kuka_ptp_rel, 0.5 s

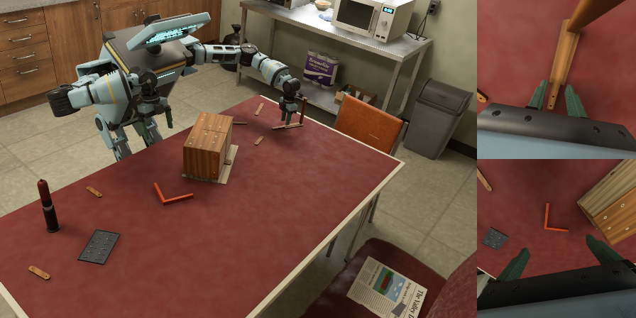R joints 142 58 -88 119 97 -95 61, 474 -262 283, 26 0 -96, -1 100 0, 110. L joints 118 63 -103 68 94 -76 71, 548 546 43, 0 0 -100, 92 -40 0, 35. Torso joints 362. Base. Camera 1563 -1131 1174, -50 64 -59, 75 66 8

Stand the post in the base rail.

R: PTP_REL {A1 -0.12, A2 0.03, A3 -0.07, A4 0.05, A5 -0.08, A6 0.09, A7 0.01}
L: PTP_REL {A1 0.66, A2 0.07, A3 -2.60, A4 1.89, A5 0.55, A6 1.88, A7 1.40}
L: GRIP(31.2)
SET_torso({t1 0.8})
